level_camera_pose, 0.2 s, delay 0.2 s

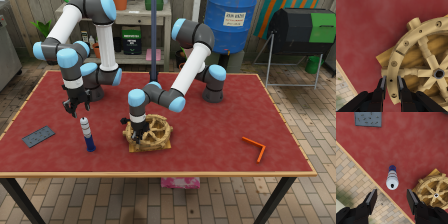R -382 728 836, -1 100 0, 62 1 79, 62. L -117 920 843, 0 100 0, 35 0 94, 22. Camera 1001, 2 65 76, 100 -4 0
R405682459499600500562501579062 L471730461500600500535500594022

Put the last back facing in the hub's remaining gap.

L471731461500600500535500594009
